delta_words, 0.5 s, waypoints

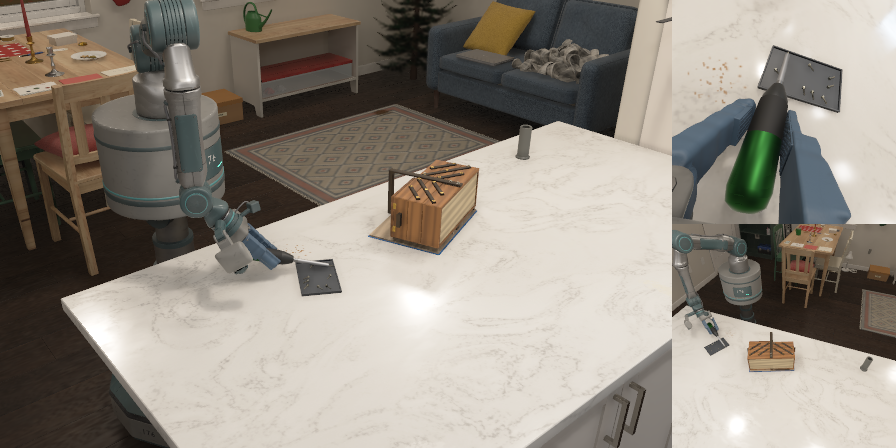R -164 869 1445, 65 75 11, 16 0 -99, 36. Base. Camera 1674, -1 47 88, 100 1 0

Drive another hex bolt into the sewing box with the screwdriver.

R left 17 up 13 near 2 tipleft 1 close 36 B500500500
